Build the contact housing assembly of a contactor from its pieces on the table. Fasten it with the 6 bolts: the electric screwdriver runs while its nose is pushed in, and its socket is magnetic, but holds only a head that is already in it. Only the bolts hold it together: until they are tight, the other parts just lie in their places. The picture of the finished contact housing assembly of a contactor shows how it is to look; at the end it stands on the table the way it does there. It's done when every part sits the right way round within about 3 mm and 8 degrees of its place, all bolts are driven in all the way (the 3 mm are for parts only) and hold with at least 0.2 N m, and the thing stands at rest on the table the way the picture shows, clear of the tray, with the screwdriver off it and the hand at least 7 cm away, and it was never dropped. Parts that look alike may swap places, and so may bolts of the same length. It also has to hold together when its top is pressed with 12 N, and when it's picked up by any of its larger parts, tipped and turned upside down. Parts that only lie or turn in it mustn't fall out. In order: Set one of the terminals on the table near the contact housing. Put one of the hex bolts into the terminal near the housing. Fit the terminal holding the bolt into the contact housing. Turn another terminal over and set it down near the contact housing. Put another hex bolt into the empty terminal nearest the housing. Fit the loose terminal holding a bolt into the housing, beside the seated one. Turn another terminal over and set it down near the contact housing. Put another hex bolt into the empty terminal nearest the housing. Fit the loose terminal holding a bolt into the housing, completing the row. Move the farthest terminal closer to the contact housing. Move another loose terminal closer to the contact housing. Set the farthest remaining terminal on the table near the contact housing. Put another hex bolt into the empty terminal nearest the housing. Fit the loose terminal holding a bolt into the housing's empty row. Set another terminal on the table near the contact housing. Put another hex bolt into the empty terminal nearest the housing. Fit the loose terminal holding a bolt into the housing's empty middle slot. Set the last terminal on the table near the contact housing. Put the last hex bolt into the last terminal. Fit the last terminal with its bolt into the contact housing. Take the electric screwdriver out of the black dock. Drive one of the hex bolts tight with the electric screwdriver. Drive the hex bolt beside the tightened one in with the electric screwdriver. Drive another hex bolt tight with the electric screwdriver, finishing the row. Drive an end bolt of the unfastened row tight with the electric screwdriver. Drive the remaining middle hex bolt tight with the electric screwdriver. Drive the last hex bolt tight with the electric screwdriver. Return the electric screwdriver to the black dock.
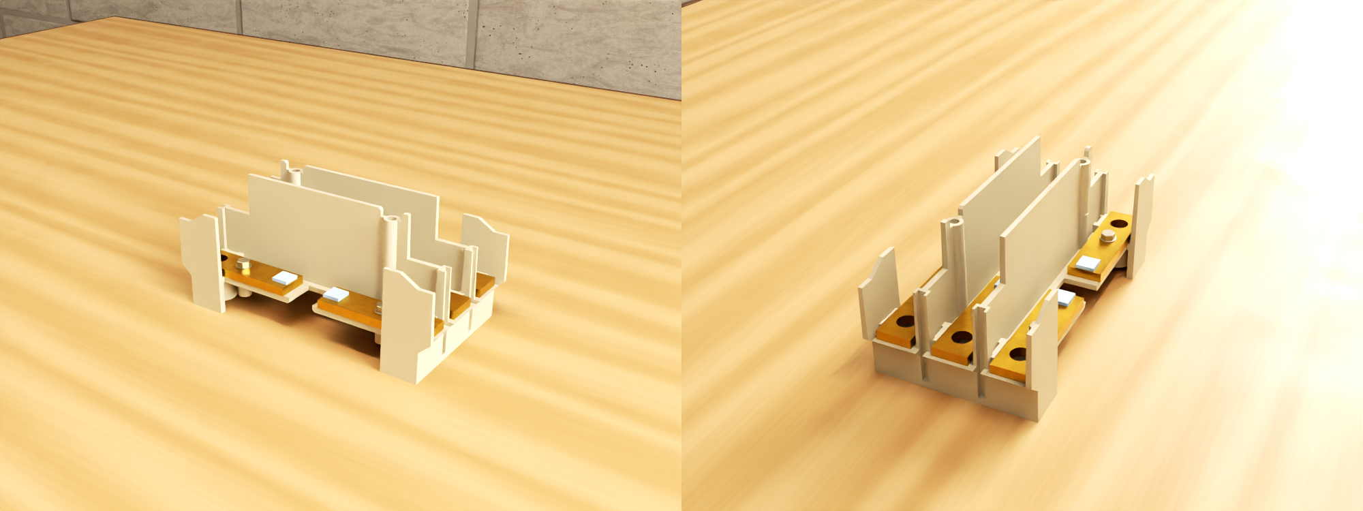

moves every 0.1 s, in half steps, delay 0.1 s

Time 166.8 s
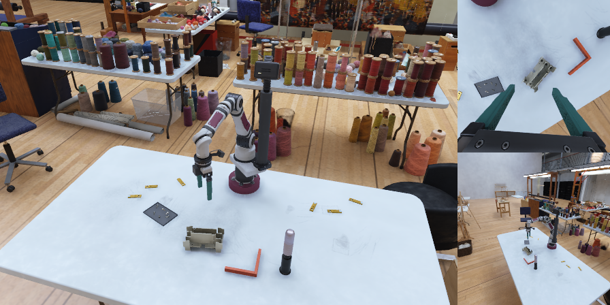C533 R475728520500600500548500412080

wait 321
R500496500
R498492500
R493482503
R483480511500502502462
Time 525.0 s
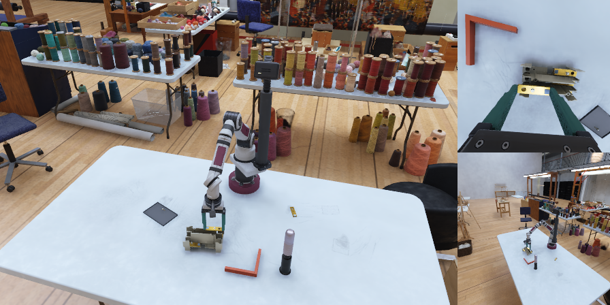C533 R483769510499600501400499509067

R500514502498500500500
R500520502
R502524502
R502524500
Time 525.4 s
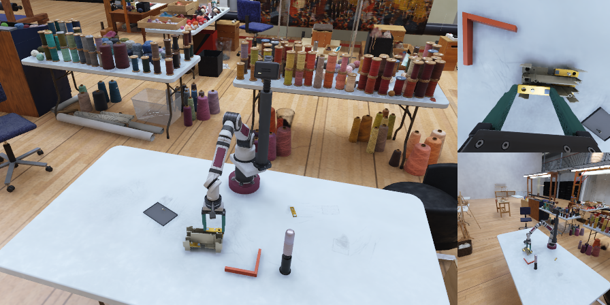C533 R483772510500600500400500509067

R500522498
R498518498
R500518498
R500520498
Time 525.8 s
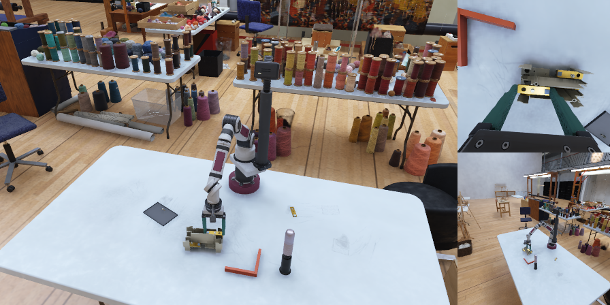C533 R483777510500600500400500509067

R500524498
R498526500
R500530500
R500528502
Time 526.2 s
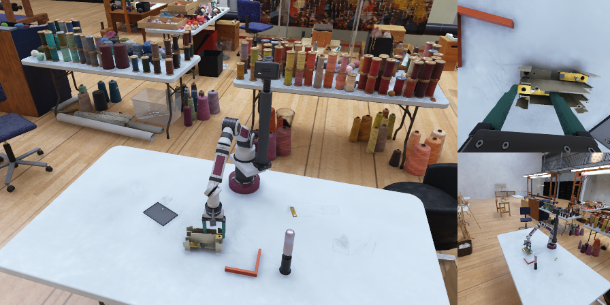C533 R484782510500600500400500508067

R500520500
R500512500
R500506500
hold
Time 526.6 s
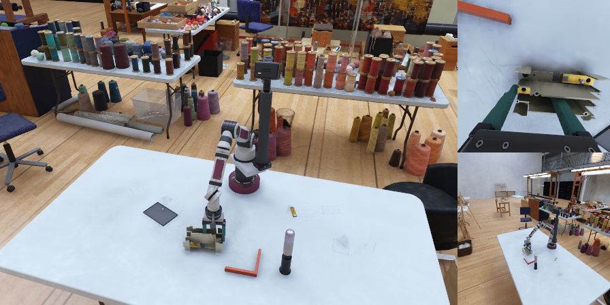C533 R484786510500600500400500509067

R500502502
hold
hold
R502500502
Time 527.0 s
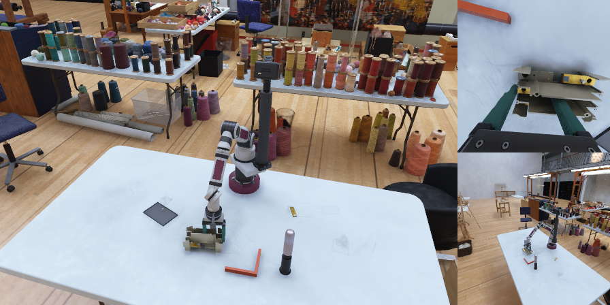C533 R483787510500600500400500509067

hold
hold
hold
hold
